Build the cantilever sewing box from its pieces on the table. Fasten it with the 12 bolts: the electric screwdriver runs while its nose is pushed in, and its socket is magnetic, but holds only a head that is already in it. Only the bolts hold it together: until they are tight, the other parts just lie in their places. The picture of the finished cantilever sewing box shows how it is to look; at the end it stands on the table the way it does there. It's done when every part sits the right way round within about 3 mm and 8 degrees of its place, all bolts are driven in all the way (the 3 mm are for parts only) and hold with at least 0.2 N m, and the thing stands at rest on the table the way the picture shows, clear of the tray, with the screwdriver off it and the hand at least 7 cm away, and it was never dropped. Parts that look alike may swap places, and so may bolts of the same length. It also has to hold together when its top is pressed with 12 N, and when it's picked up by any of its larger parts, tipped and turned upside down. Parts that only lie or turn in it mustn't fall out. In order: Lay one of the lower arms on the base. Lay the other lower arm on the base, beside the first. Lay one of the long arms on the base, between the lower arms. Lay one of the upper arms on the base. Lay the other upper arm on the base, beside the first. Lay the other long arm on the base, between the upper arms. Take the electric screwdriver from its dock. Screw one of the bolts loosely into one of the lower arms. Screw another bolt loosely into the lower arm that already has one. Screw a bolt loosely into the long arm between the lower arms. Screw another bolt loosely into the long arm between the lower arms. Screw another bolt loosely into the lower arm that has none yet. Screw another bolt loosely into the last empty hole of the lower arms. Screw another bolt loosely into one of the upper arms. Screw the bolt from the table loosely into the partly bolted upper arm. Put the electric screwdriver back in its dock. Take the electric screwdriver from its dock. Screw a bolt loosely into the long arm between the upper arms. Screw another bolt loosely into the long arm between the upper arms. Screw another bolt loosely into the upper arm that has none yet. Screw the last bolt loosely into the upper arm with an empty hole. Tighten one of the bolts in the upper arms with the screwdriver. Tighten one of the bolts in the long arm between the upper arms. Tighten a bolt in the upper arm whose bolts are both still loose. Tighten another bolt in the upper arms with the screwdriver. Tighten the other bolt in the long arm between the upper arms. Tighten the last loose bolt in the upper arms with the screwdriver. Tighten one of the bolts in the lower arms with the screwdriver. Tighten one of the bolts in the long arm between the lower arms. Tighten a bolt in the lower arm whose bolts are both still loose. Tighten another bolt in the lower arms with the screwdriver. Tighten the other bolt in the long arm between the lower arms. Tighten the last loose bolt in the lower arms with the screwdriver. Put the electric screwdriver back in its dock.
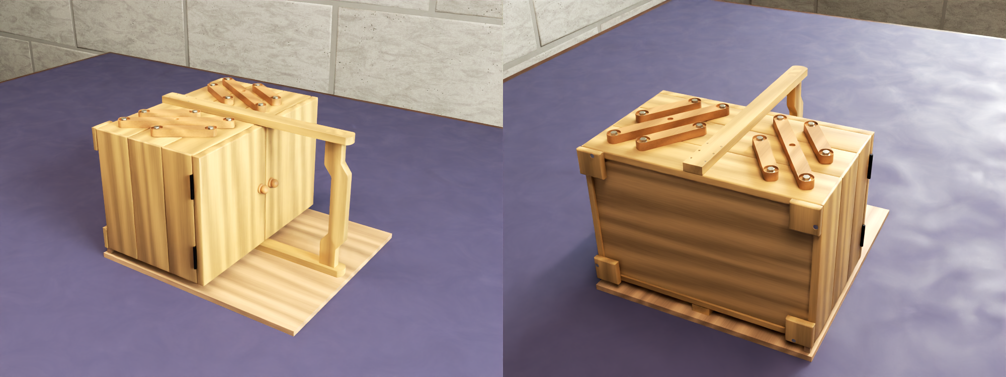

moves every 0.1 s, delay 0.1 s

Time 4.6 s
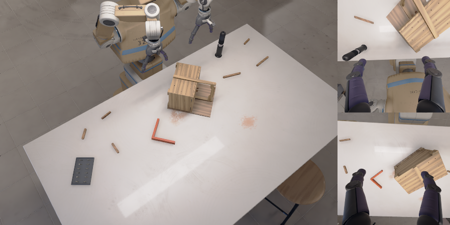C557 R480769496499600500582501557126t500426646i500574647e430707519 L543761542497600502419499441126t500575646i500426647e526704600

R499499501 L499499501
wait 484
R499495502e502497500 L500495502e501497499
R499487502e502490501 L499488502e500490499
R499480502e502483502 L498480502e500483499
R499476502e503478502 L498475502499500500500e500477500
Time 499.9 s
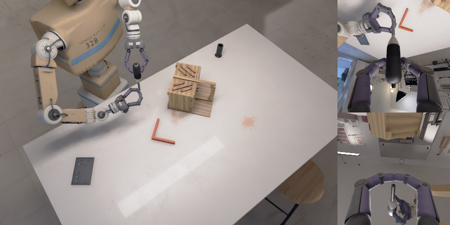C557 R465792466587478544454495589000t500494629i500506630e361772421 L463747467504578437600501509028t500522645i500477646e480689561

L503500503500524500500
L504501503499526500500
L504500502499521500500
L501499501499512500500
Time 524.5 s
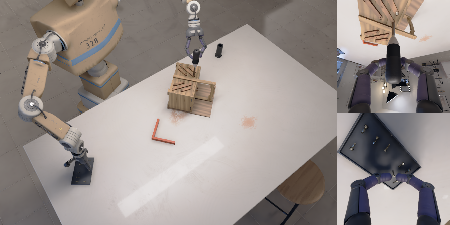C557 R392840387496600504435494576007t500488630i500512630e355739407 L536763505511577437598501518028t500522645i500477646e500706597

L499504502
L499505502
hold
L499504503
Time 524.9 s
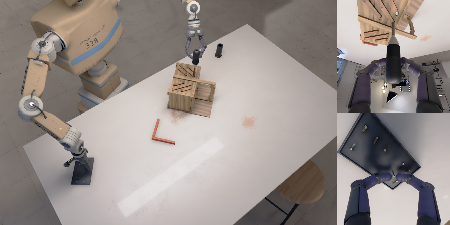C557 R392840387496600504435494576007t500488630i500512630e356739407 L536763505511577437598500518028t500522645i500477646e500706598

hold
L499504502
hold
hold
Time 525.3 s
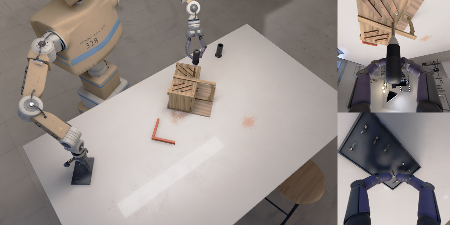C557 R392840387496600504435494576007t500488630i500512630e356739407 L536763505511577437598500518028t500522645i500477646e500706598

L499503502
hold
hold
hold
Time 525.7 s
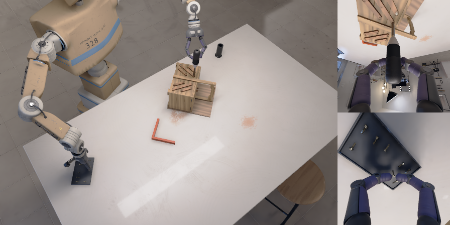C557 R392840387496600504435494576007t500488630i500512630e356739407 L536764505511577437598500518028t500522645i500477646e500706598

hold
L499502502
L499500502
L499499502
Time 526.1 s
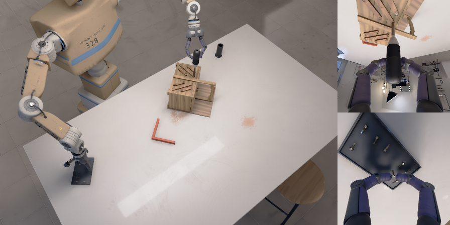C557 R392840387496600504435494576007t500488630i500512630e356739407 L536763505511577437598500518028t500522645i500477646e500706598

L498498502
L498497502
L499495502
L499492502
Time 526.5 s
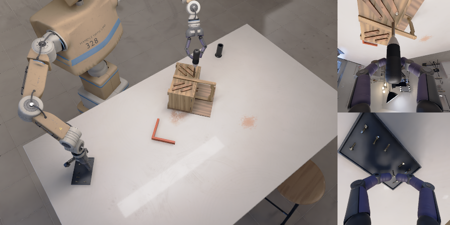C557 R393840387496600504435494576007t500488630i500512630e356739407 L536763505511577438598501518028t500522645i500477646e499706597

L499489501
L499489501
L499491501
L500492502
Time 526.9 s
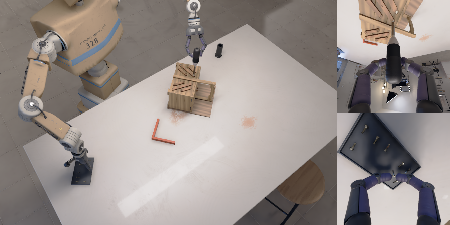C557 R392840387496600504435494576007t500488630i500512630e355739407 L536760505511577437598501518028t500522645i500478646e499704597

L500494502
L499496502
hold
hold
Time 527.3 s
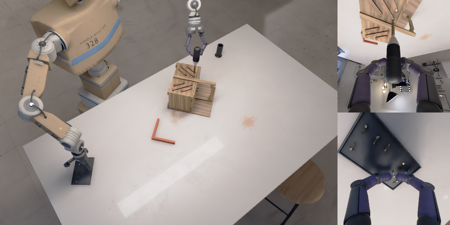C557 R393840387496600504435494576007t500488630i500512630e355739407 L536758505511577437598501518028t500522645i500478646e499703597

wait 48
Lt500472487
hold
hold
hold
hold
hold
hold
hold
hold
hold
hold
hold
hold
hold
hold
R499499501500499500500
R499501501501498500500
R500503501
R500503501
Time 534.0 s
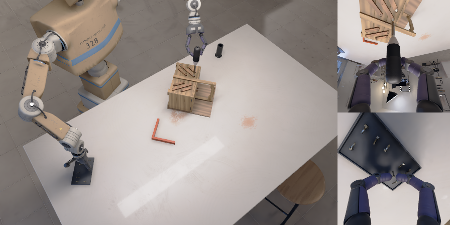C557 R392841387496600504434494575007t500488630i500512630e356739407 L536758505511577437598501518028t500522645i500478646e499703597

R499502501
R499502501
R499502501
R499502501
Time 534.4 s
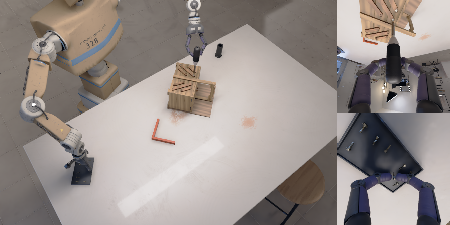C557 R393843387496600505434494574007t500488629i500512630e357740407 L536758505511577437598501518028t500522645i500478646e499703597

R499498501
hold
hold
hold
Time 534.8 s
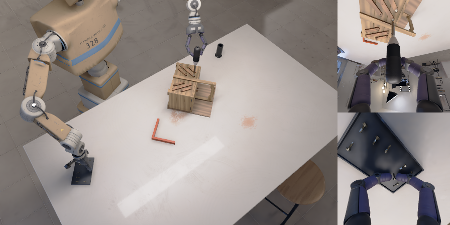C557 R392843387496600505433494574007t500488630i500512630e357740407 L536758505511577437598501518028t500522645i500478646e499703597

hold
Rt500500501
hold
R499500502
R499503502t500503500i500497500
Rt500504500i500495500
hold
Rt500502502i500496501
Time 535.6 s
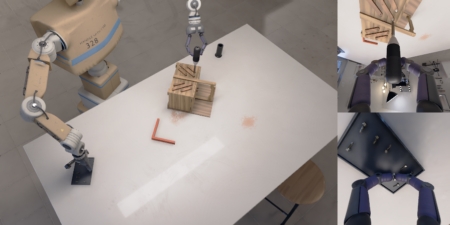C557 R393843387496600504434494575000t500492628i500509630e357740407 L536758505511577437598501518028t500522645i500478646e499703597

Rt500502502i500496501
Rt500499500i500498499
R499502501t500500499i500496497
hold
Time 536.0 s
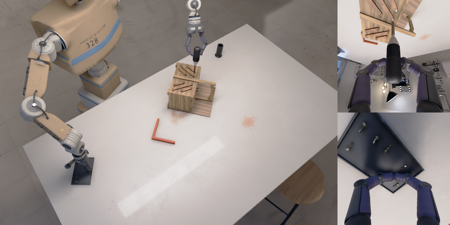C557 R393843387496600505434494575000t500493629i500507630e357740407 L536758505511577437598501518028t500522645i500478646e499703597

Rt500502500i500495498
R499496501
R499491501t500503500i500494498 Li500541478
R500487501i500493497
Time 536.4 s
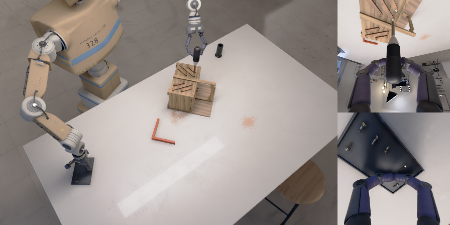C557 R392842387496600505434494574000t500492629i500506630e356740407 L536758505511577437598501518028t500522645i500478646e499703597

R499486502t500504498i500493496
R500490502t500505497i500492495
Rt500506497i500491495
hold
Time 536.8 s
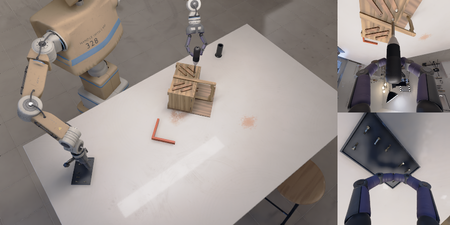C557 R392838387496600505434494574000t500493629i500506630e355738407 L536758505511577437598501518028t500522645i500478646e499703597

hold
hold
hold
Rt500505496
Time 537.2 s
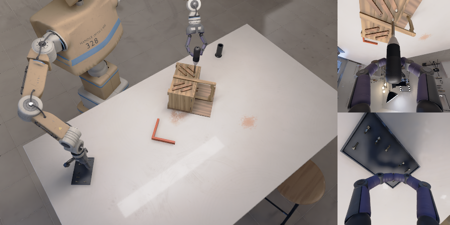C557 R393838387496600505434494574000t500493629i500506630e355738407 L536758505511577437598501518028t500522645i500478646e499703597

hold
Rt500504497i500494496
Rt500502498i500497498
hold
R499493501 L499495502
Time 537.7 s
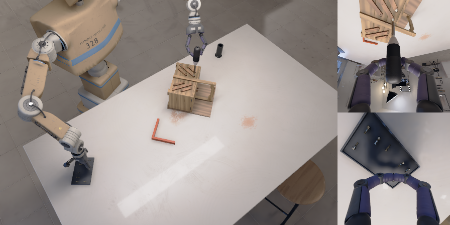C557 R393838387496600505434494574000t500493629i500505630e355738407 L536758505511577437598501518028t500522645i500478646e499703597

R499487501t500503498i500496498 L498491501
R504479507503500497500 L492487498500501500500
R511474516506500493500 L484486494500503500500
R519473526510501488500 L475484489500505500500
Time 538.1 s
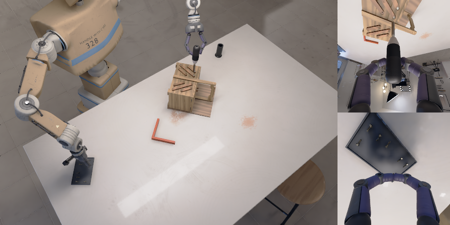C557 R395831390501600509433494574000t500493629i500505630e351735407 L533754503510577437599501516028t500522645i500478646e498701596

R526476534513502484500 L468483485500506500500
R530479537515502481500i500497499 L466483483500506500500
R532479539516501480500 L464483483500506500500
R532480539516501481500 L464483484500506500500
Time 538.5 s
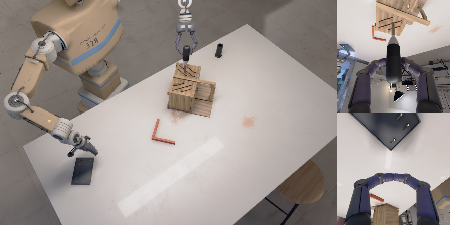C557 R409821405527592528434497575000t500493629i500505630e343734408 L518747496505577437600500508028t500522645i500478646e496697592

R533481539516502480500 L464483483500507500500
R534481539517502480500 L463485481500507501500
R533481539517502480500t500504498 L462488480500507501500
R533482538516502479500 L463491481500507500500
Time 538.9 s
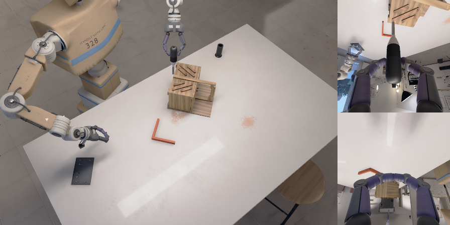C557 R424813422551572546435498576000t500493629i500505630e339736409 L502742487498578437600501497028t500522645i500478646e493693585

R533483539516502479500 L463492482499507500500e492493482
R534483540516502479500 L462494481499507500500
R533483540515502480500t500503498i500496498e512519501 L462497481499507500500
R534482540516502480500i500495497 L460499481499507500500
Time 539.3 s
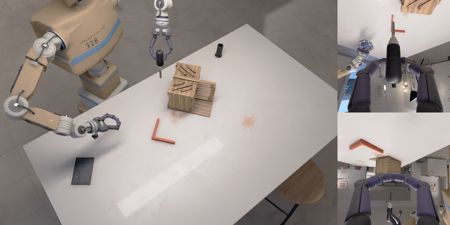C557 R438806437568546557436500577000t500494630i500505630e340741409 L487740479492578437599500488028t500522645i500478646e490691580

R534482538516503480500 L461500482499506500500
R533482538516503480500 L462500482499506501500
R531482538515503480500 L465501483499506501500
R530483538515503481500 L472505487499505500500
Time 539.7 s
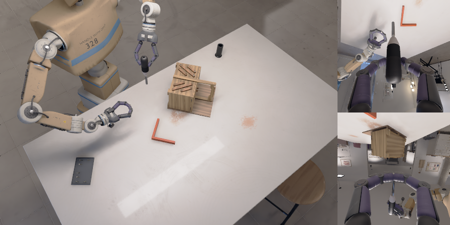C557 R454797454578506562438501579000t500494630i500505630e351757413 L468741469485577438598501478028t500522645i500478646e485691568

R528484537514502483500i500494497 L481510492499503500500
R522488528510502487500t500504498i500494496 L490511497499502500500
R514493518506502491500i500493496 L497509501
R507496510504502495500t500505497i500492495 L499505502
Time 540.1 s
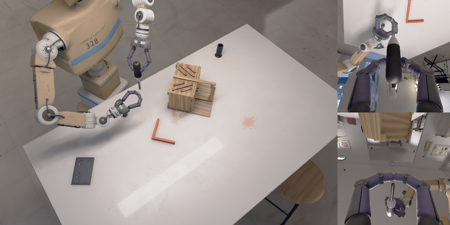C557 R464792465578483560440501580000t500494629i500504630e359769419 L463746467483577438597500474028t500522645i500478646e484693565

Rt500502499i500496498
R499499502
hold
Rt500503498i500495497
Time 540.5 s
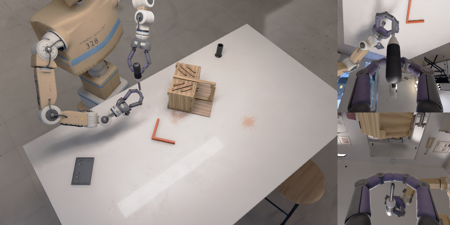C557 R465791466579479558441500581000t500494629i500504630e360772421 L463747466483577438597500474028t500522645i500478646e485694564

Ri500494497
Ri500494496
Rt500504498i500493496
Rt500505497i500492495
Ri500491495 L499498502
hold
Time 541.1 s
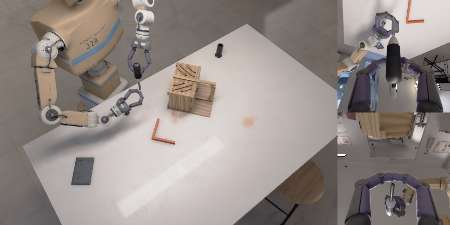C557 R465791467579479558441500581000t500494629i500504630e360772421 L463747467483576438597500474028t500522645i500478646e485694565

Rt500506496i500491494
hold
hold
hold
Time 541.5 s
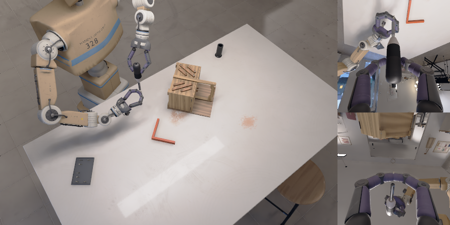C557 R465791467579479558441500581000t500494629i500503630e360772421 L463747467483576438597500474028t500522645i500478646e485694565

hold
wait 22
L500498502500502500500i500540478
L499498502500500500500
L499498502
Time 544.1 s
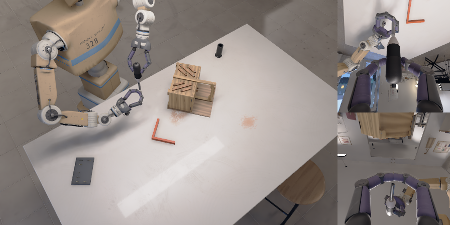C557 R465791467579479558441500581000t500494629i500504630e360772421 L463747467483577438596500473028t500522645i500478646e485694564

hold
hold
hold
hold
hold
hold
hold
hold
hold
hold
hold
hold
hold
hold
hold
hold
hold
hold
hold
hold
hold
hold
hold
hold
hold
hold
hold
hold
hold
hold
hold
hold
hold
hold
hold
hold
hold
hold
hold
hold
hold
hold
hold
hold
hold
hold
hold
hold
hold
hold
hold
hold
hold
hold
hold
hold
hold
hold
hold
hold
hold
hold
hold
hold
hold
hold
hold
hold
hold
hold
hold
hold
hold
hold
hold
hold
hold
hold
hold
hold
hold
hold
hold
hold
hold
hold
hold
hold
Li500540479
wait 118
R495499498
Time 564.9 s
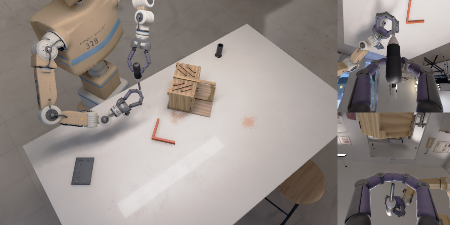C557 R465791466579479558441500581000t500494629i500504630e360772421 L463747467483577438597500474028t500522645i500477646e485694564

R490500494
R483504485499500503500t500503498i500494496
R477508476497501508500t500498500i500502499
R473510467494501514500t500494500i500507500
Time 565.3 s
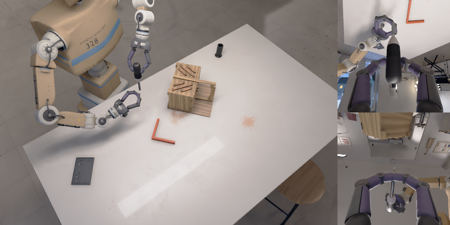C557 R461792463579481558441500581000t500494629i500503630e357770420 L463747467483577438597500474028t500522645i500477646e485694564

R473511462492501518500t500494501i500508501
R473512459492502521500
R473512459492503522500
R472513460491503522500t500499500
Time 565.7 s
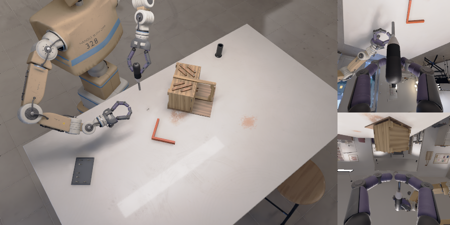C557 R447800444582512555445491583006t500488630i500511631e341752412 L463747466483577438597500474028t500522645i500477646e485694565

R472514461491503522500
R473512461491504521500
R473512459490505522500
R473512459491505522500
